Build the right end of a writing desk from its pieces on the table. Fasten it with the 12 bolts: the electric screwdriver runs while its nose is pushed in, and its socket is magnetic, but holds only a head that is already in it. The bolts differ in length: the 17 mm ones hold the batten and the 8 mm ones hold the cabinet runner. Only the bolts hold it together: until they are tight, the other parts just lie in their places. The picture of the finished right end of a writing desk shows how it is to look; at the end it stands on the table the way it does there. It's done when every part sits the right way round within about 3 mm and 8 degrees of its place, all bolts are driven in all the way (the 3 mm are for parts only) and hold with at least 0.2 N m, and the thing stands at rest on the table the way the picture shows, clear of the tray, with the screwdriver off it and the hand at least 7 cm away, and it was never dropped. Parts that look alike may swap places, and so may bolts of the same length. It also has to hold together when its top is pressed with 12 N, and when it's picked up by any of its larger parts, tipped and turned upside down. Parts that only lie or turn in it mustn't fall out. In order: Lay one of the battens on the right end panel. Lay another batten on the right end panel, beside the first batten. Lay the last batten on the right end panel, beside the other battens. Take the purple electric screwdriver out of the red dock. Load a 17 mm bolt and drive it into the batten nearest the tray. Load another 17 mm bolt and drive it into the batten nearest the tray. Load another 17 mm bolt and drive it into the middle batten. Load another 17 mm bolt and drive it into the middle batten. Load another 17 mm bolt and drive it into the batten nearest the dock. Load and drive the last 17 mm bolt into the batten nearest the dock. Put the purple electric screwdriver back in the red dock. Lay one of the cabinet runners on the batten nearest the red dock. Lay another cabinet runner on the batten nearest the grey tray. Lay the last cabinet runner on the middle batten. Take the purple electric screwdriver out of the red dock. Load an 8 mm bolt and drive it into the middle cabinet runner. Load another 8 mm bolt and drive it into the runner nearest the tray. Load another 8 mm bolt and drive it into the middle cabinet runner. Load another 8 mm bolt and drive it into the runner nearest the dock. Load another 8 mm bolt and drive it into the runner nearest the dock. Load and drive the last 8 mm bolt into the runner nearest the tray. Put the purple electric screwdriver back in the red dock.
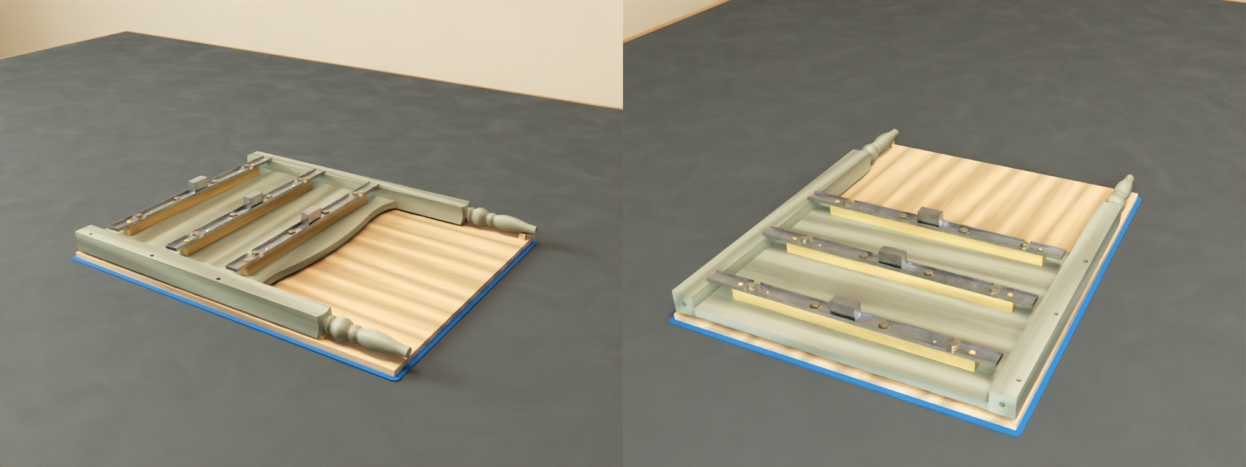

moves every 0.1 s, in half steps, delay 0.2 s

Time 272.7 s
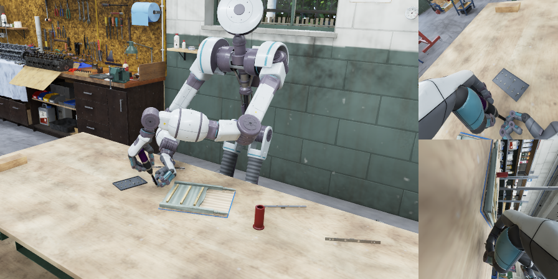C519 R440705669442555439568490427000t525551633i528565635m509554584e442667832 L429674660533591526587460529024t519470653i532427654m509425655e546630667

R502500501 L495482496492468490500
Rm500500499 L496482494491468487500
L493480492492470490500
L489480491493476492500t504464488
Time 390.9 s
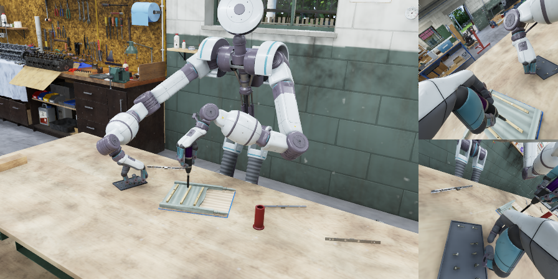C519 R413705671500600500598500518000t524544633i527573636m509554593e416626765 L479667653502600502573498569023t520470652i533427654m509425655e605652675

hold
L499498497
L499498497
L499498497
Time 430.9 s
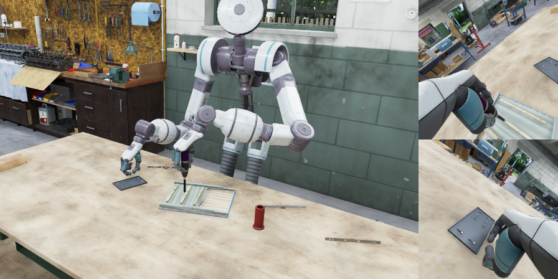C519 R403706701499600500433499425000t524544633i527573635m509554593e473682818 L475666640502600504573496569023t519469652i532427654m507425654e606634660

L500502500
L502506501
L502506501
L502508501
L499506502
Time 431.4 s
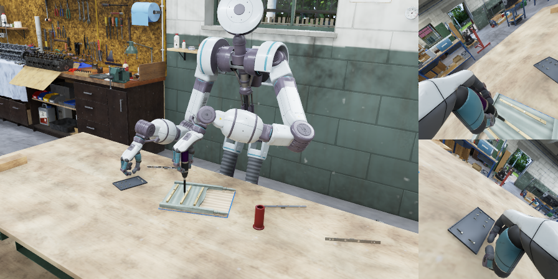C519 R403706701499600500433499425000t524544633i527573635m509554593e473682818 L475667640502600504573496569023t519469652i532427654m507425654e607635661

L499508502
hold
hold
L500498500
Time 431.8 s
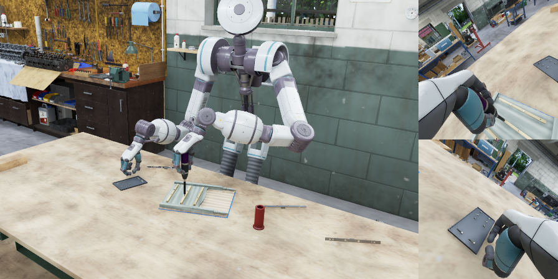C519 R403706701499600500433499425000t524544633i527573635m509554593e473682818 L475669640502600504573496569023t519469652i532427654m507425654e607635661

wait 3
L500500500
L500504500
L502508501
L502510501
hold
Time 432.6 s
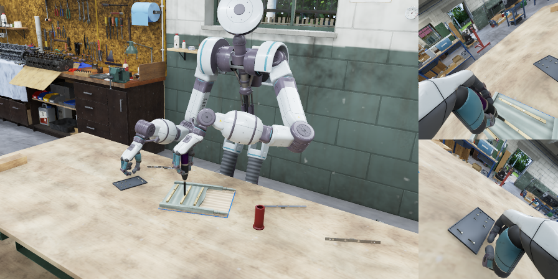C519 R403706701499600500433499425000t524544633i527573635m509554593e473681818 L475669640502600504573496569023t519469652i532427654m507425654e607635661

L500506500
hold
hold
hold
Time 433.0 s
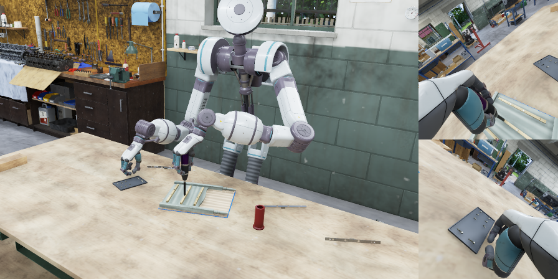C519 R403706701499600500433499425000t524544633i527573635m509554593e473681818 L475670640501600504573496569023t519469652i532427654m507425654e607636661

L500506500
Lm501520491
hold
L502506501m501519491
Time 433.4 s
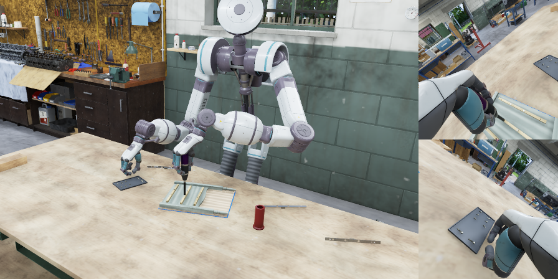C519 R403706701499600500433499425000t524544633i527573635m509554593e473682818 L475670640502600504573496569023t519469652i532427654m507425654e607636661

L502508501t504464487m500519491
hold
Lm499518492
hold
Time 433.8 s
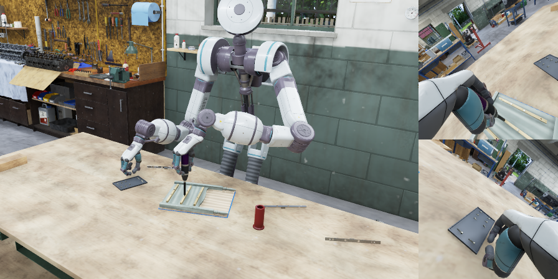C519 R403706701499600500433499425000t524544633i527573635m509554593e473682818 L475670639502600503573497569023t518470652i533428654m509425655e607636661

Lt505463488
hold
Lt506463488
Lt506463487e481566551
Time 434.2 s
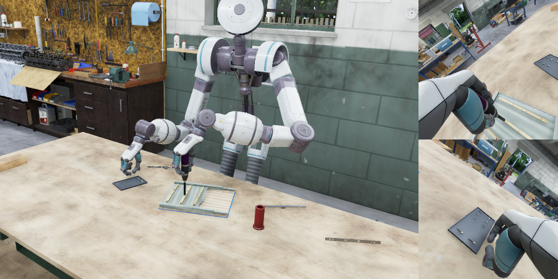C519 R403706701499600500433499425000t524544633i527573635m509554593e473682818 L475670639502600503573497569023t518470652i533428654m510424655e607636661

hold
Lt506463487
R500498500500502500500 L500504500
L500510500
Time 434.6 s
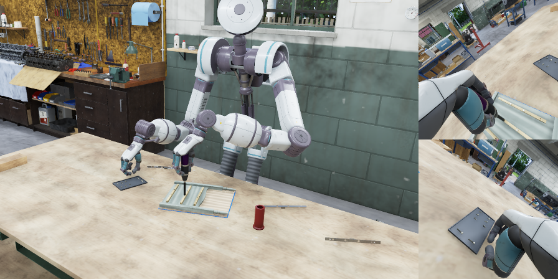C519 R403706701500600500433499425000t524544633i527573635m509554593e473682818 L475671640501600504573496569023t518470652i533428654m510424655e605644668

hold
L502508501t507463487
L502510501
Lm498519491
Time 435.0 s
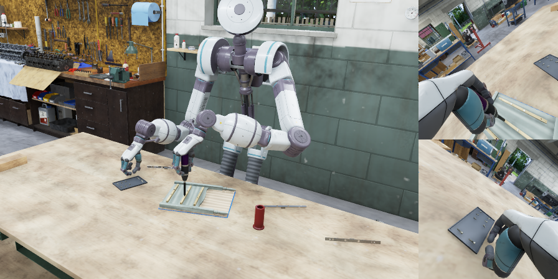C519 R403706701499600500433499426000t524544633i527573635m509554593e473682818 L475670639502600504573496569023t519470652i533428654m510425655e604644668

hold
hold
hold
L500510500
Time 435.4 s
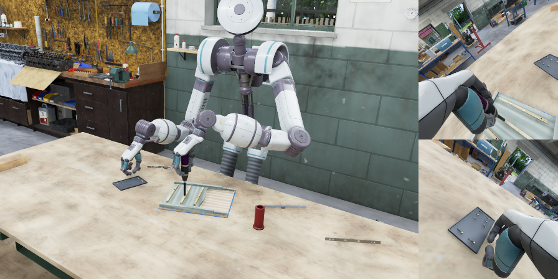C519 R403706701500600500433499426000t524544633i527573635m509554593e473682818 L475671639502600503573497569023t520470652i533427654m509425654e605644668

hold
Lt506463487
hold
hold
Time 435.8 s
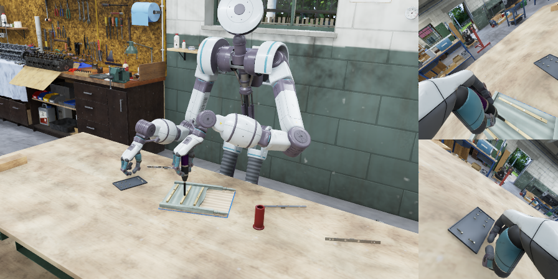C519 R403706702500600500433499426000t524544633i527573635m509554593e473682818 L475671639502600504573496569023t520470652i532427654m509425654e604644668

hold
L501510503
Lt506463487
hold
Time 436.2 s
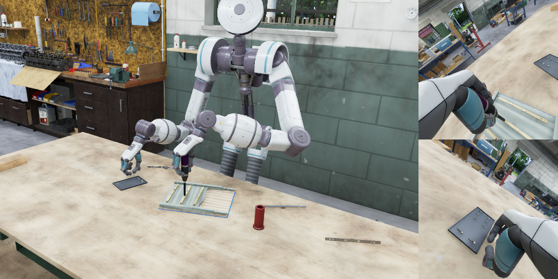C519 R403706701500600500433499426000t524544633i527573635m509554593e473682818 L475671639502600504573496569023t520470652i532427654m509425654e604644668

hold
hold
L500510500
hold
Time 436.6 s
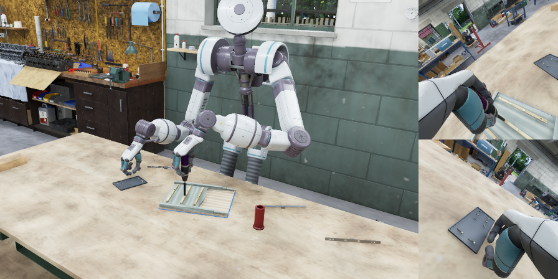C519 R403706701500600500433499426000t524544633i527573635m509554593e473682818 L475671639502600503573497569023t520470652i532427654m509425654e605644668

hold
hold
hold
hold
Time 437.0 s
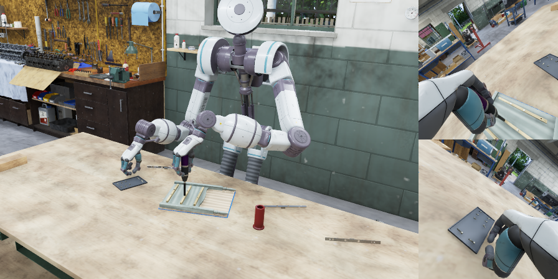C519 R403706702499600500433499426000t524544633i527573635m509554593e473682818 L475671639502600503573496569023t520470652i532427654m509425654e604644668

L502510501
Lt507463487
hold
hold
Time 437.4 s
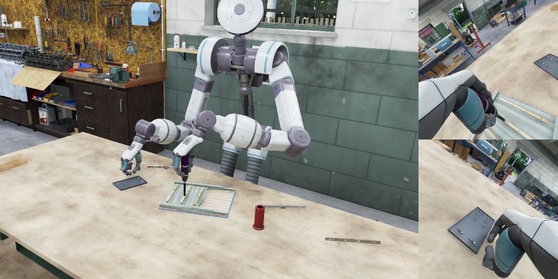C519 R403706701500600500433499426000t524544633i527573635m509554593e473682818 L475671639502600504573496569023t520470652i532427654m509425654e605644668

Lt506463487
L499510502
hold
hold
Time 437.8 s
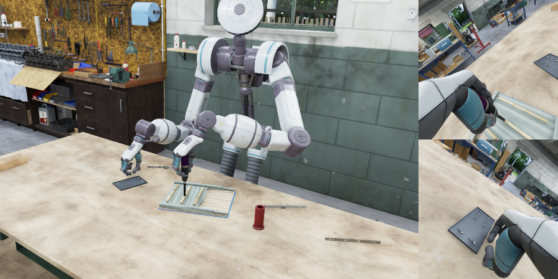C519 R403706701499600500433499426000t524544633i527573635m509554593e473682818 L475671639502600503573496569023t521470652i532427654m509425654e605644668

L502510501
hold
hold
Lt505463487
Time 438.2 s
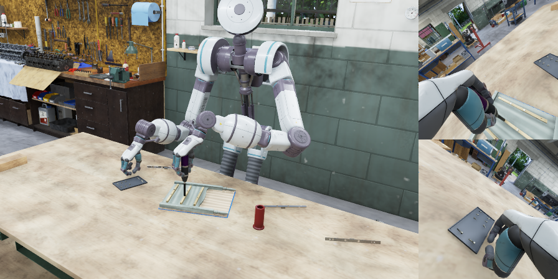C519 R403706701499600500433499426000t524544633i527573635m509554593e473682818 L475672639502600503573496569023t521470652i532427654m509425654e605644668

hold
hold
L499510502
hold
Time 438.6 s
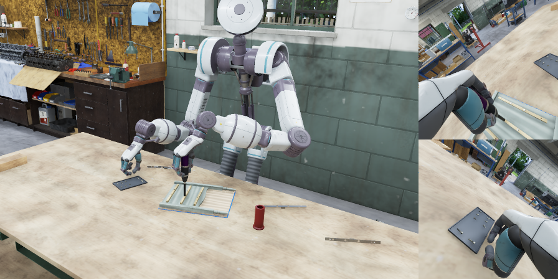C519 R403706701500600500433499426000t524544633i527573635m509554593e473682818 L475672639502600503573497569023t521470652i532427654m509425654e605644668

hold
hold
L502510501
hold
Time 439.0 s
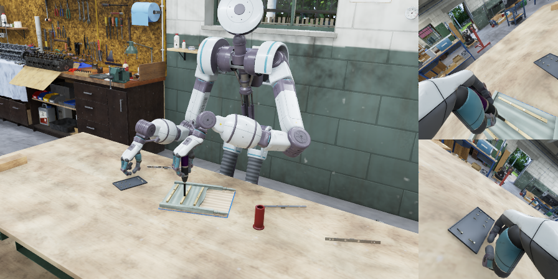C519 R403706701499600500433499426000t524544633i527573635m509554593e473682818 L475672639502600503573496569023t521470652i532427654m509425654e605644668

hold
Lt498463487
hold
Lt498463487
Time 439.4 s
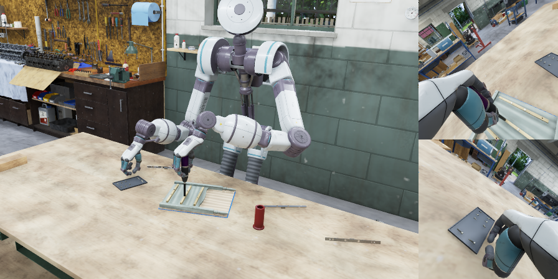C519 R403706701499600500433499426000t524544633i527573635m509554593e473682818 L475672639502600503572497569023t526470652i532426654m509426654e605645668

hold
L499504502
L499496502t499464487
L499490502
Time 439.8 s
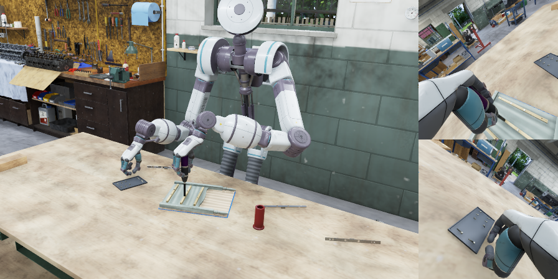C519 R403706701499600500433499426000t524544633i527573635m509554593e473682818 L475672639502600503573497569023t524470652i532426654m509426654e605644668

L500488500
L500486500
R500498500
Li498516494
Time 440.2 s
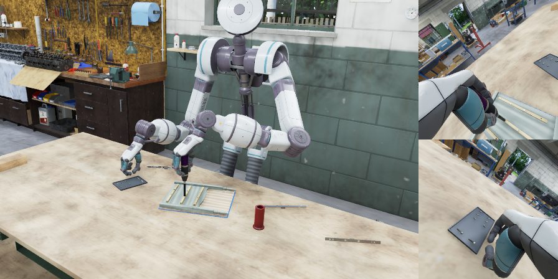C519 R403706701500600500433500426000t524544633i527573635m509554593e473682818 L475671639502600504573496569023t522470652i532426654m509425655e604644668

hold
hold
L500498500
hold
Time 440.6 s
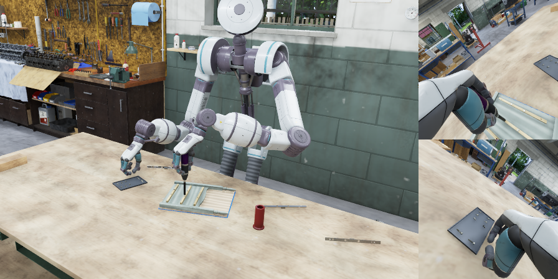C519 R403706701499600500433499426000t524544633i527573635m509554593e473681818 L475669639502600504573496569023t521470652i532427654m509425655e604644667

hold
hold
Lt501464488
hold
hold
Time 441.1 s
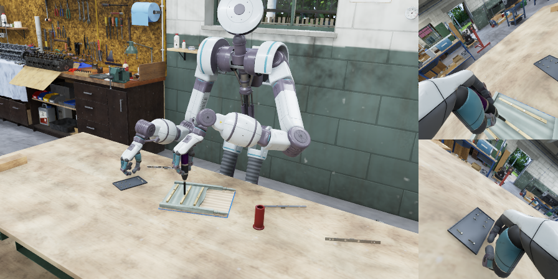C519 R403706701499600500433499426000t524544633i527573635m509554593e473681818 L475669639502600504573496569023t521470652i532427654m509425655e604644667

Li498515494
hold
Lt503463487
hold
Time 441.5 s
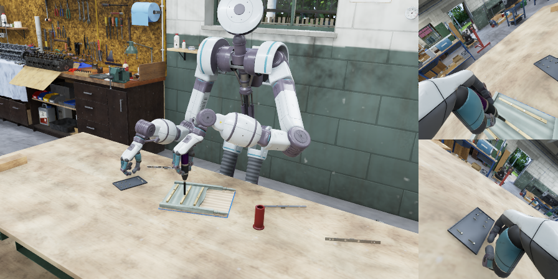C519 R403706701500600500433499426000t524544633i527573635m509554593e473681818 L475669639502600504573496569023t520470652i533427654m509425655e604644667

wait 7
Lm498519490
hold
hold
Lt504463487m500520490
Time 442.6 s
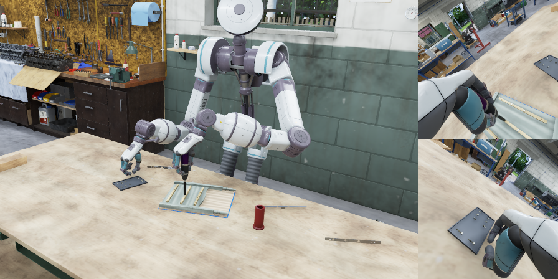C519 R403706701500600500433499426000t524544633i527573635m509554593e473681818 L475669639502600504573496569023t520470652i533427654m508425654e604644667

hold
hold
Lm498519490
Lm497519491
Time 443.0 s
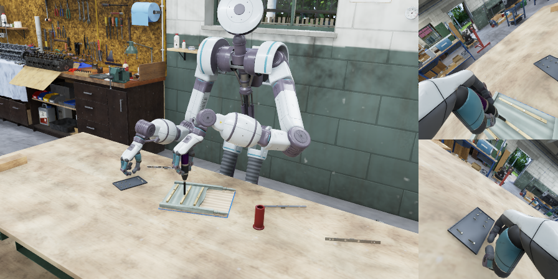C519 R403706701500600500433499426000t524544633i527573635m509554593e473681818 L475669639502600504573496569023t520470652i533428654m511425655e604644667

hold
hold
Lm499520490
hold
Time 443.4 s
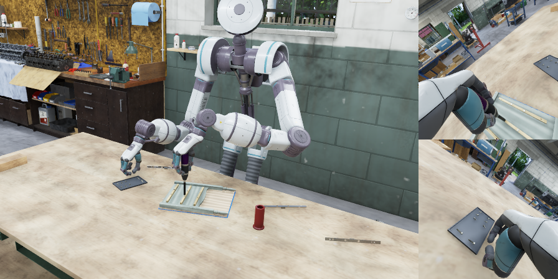C519 R403706701500600500433499426000t524544633i527573635m509554593e473681818 L475669639502600504573496569023t520470652i533427654m509425655e604644667

hold
hold
Lt505463487
hold
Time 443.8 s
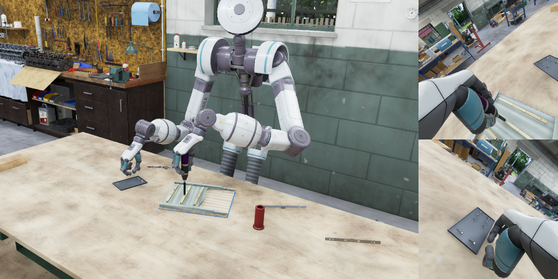C519 R403706701500600500433499426000t524544633i527573635m509554593e473681818 L475669639502600504573496569023t520470652i533428654m510425655e604644667

hold
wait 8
Lt505463487
hold
hold
